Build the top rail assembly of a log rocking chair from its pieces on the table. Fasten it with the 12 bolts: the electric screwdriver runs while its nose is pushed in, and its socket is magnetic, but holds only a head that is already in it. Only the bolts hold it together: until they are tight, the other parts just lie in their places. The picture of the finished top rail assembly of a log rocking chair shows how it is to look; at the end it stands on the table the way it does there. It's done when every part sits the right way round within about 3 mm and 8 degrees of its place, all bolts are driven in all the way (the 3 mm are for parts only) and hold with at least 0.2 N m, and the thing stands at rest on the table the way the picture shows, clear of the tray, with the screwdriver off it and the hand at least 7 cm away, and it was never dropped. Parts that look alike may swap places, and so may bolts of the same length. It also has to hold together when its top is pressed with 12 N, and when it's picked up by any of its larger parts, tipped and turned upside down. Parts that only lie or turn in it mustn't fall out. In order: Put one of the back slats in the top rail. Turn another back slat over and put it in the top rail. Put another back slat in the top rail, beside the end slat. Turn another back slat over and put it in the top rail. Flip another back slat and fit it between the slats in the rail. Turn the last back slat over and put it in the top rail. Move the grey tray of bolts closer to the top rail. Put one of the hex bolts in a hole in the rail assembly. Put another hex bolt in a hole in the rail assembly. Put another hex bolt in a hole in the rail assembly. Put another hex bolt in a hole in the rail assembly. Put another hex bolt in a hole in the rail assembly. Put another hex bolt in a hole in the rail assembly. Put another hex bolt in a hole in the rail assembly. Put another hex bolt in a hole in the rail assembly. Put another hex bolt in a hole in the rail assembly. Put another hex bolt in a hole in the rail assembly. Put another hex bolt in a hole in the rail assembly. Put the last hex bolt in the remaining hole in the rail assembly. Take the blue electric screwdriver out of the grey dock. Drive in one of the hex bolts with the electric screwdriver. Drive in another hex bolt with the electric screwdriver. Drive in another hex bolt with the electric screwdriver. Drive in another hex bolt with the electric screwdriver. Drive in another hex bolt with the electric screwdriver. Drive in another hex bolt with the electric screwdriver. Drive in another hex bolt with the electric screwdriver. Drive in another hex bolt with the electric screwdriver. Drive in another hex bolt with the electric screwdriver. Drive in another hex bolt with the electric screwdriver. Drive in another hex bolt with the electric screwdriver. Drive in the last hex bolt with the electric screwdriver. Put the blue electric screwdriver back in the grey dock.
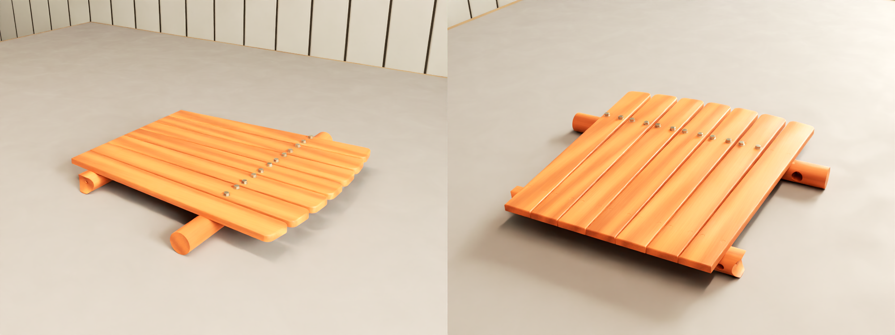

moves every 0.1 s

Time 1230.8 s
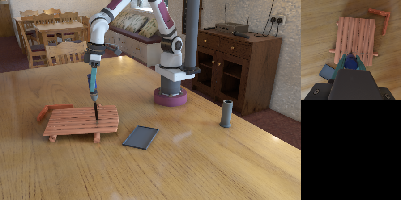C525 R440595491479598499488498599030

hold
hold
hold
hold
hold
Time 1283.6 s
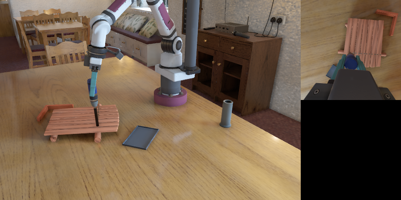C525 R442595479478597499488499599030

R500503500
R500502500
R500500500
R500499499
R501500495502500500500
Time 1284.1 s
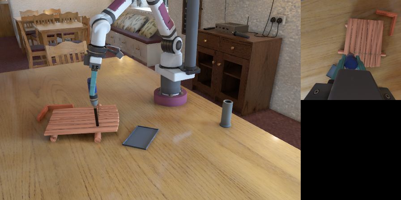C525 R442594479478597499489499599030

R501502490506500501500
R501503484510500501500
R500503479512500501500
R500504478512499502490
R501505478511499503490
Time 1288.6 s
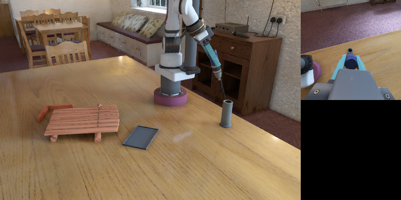C525 R562571482556583507512500401030

R506509501500498498500
hold
hold
hold
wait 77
R500499500500500500504
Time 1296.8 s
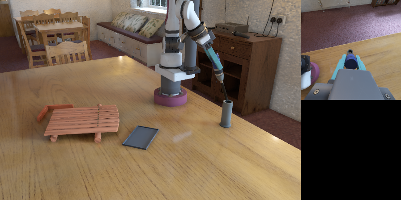C525 R563573482557582508514500401030

R501501500
R501503500
R502504500
R502504500
R502505500
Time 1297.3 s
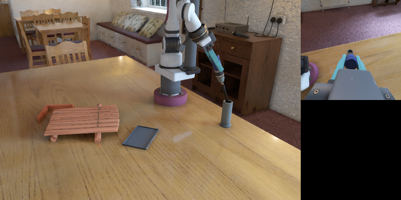C525 R564575482557582508514500401030

R501505500
R501504501
R502504501
R502504500
R502504500
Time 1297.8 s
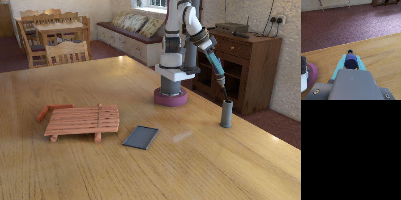C525 R565578482557582508514500401030

R501504500
R501504500
R501504501
R502504501
hold
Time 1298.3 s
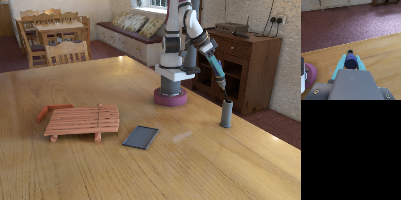C525 R566580483557582508514500401030

hold
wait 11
R502500500500500499500
R504499501501500497500
R506499501501500495500
R507499500500500494500
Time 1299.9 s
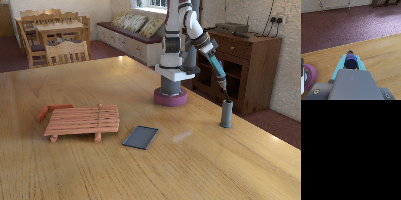C525 R567580483558581509514500401030

R508499500501500492500
R509499501501501492500
R509499501500501491500
R509499501500500491500
R508498501501500491500
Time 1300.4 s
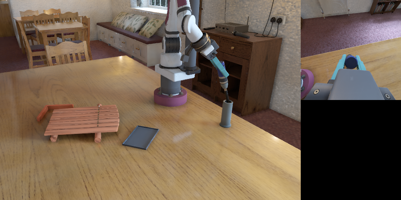C525 R570581483565575510514500401030

R509498501501500491500
R508499500501501492500
R508499500500501492500
R507499501500500493500
R507499502501500493500
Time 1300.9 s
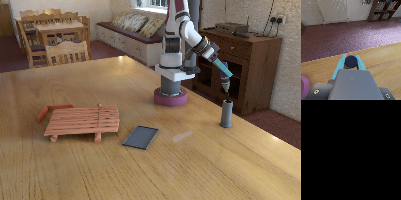C525 R573581484573568511514500401030

R508499501501500492500
R509500501501500492500
R508499501501500493500
R507499501501500493500
R507499500500500493500
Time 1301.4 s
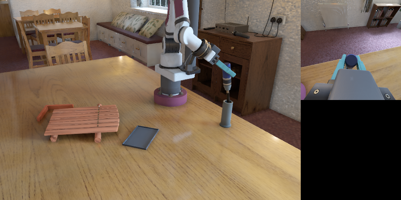C525 R577581484579560512514501401030

R506500501501500494500
R506500502500500497500
R505501501500500501500
R505502500499500503500
R504502500499500503500
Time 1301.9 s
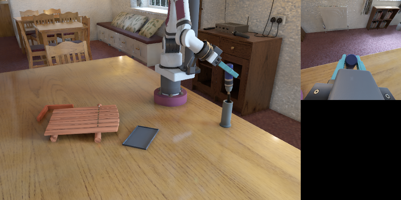C525 R580582485580559512515500401030

R503502501499501504500
R503502500499501505500
R502501500499500504500
hold
hold
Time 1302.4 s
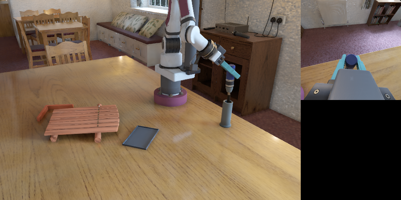C525 R581583485576564511514500401030

hold
R500500500
R500500500500500501500
hold
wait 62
R500502500
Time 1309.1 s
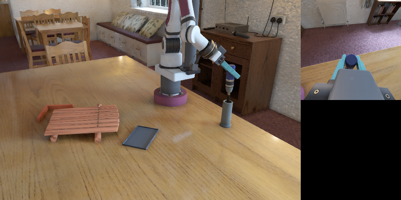C525 R581583485576565510514500401030

R500507501
R500512501
R500515501
R500515500
R500515500
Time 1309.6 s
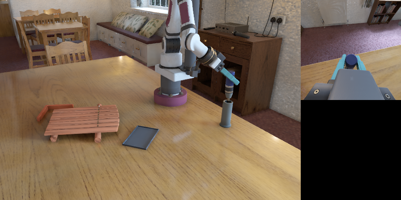C525 R581590485576564511514500401030

R500513500
hold
R500501500
hold
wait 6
R500500500
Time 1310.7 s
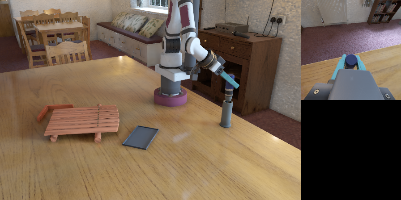C525 R582593485576565511514500401030

R500502500
R500504500
R499505500
R499506500
R500505500
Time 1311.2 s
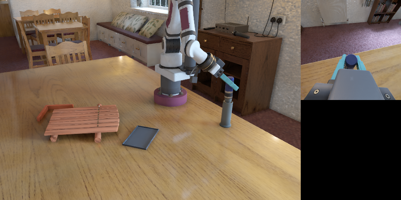C525 R581595485576564511514500401030

R500504500
R500504500
R499503500
R500503499
R500499500
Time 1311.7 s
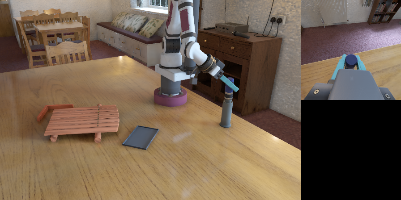C525 R582596485576564511514501401030

hold
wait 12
R500500499500500500526
hold
hold
hold
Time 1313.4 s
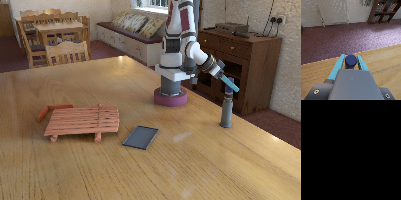C525 R582596485576564511514500401047

hold
hold
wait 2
R498500500
R491498499
R484496498
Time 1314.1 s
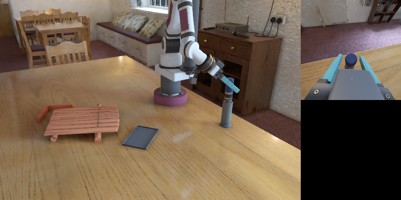C525 R580596485576564511514500401056

R480494496500500501500
R479493496500500503500
R476491496500500505500
R473491496499499507500
R472491496499499507500
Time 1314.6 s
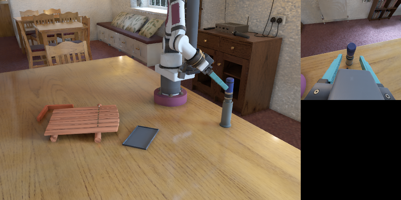C525 R568592483572569510514500401056

R475492497499500507500
R485495498
hold
hold
hold
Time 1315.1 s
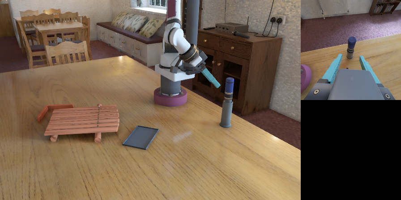C525 R561589482567573509514500401056

hold
hold
hold
hold
hold
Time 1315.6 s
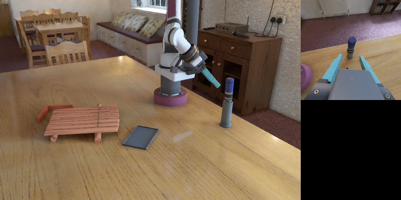C525 R561589482567573509514500401056

hold
hold
hold
hold
hold
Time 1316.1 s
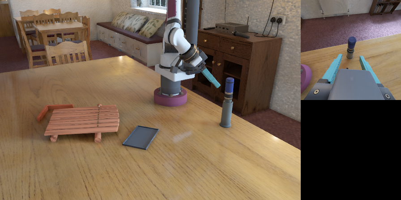C525 R561589482567573509514500401056

done
